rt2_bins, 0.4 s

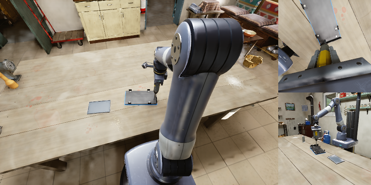R 447 -89 152, 1 2 -100, 94 -33 0, 31. Base. Camera 13 134 689, 60 -16 -78, -25 -97 0

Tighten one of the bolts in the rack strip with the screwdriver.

0 128 128 130 128 128 128 254 128 128 128
